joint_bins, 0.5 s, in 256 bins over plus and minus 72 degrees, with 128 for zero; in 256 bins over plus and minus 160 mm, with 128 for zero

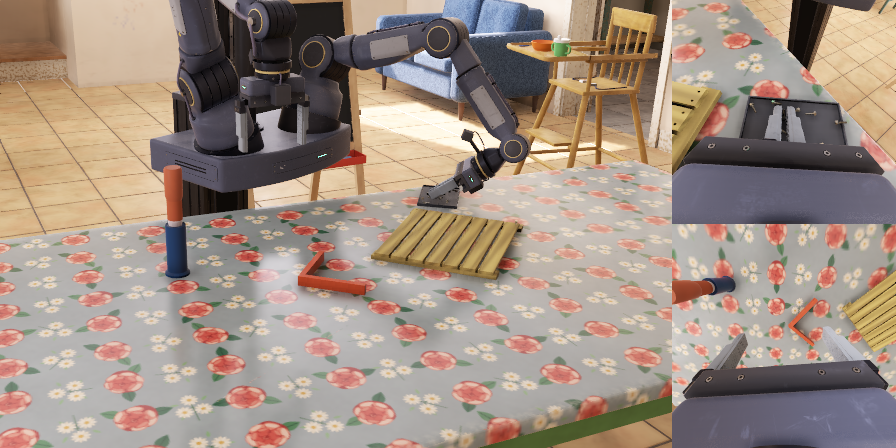R joints 16 14 2 93 -21 69 13, 433 -371 1022, 0 0 -100, 34 94 0, 110. L joints 7 72 -16 64 12 93 15, 423 204 778, -72 -40 -57, -49 87 0, 6. Torso joints 508. Base. Camera 1514 -1470 1446, -60 72 -36, 76 65 2

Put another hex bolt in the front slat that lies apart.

128 128 128 128 128 128 128 255 127 126 128 129 128 129 129 0 128 128 128 128
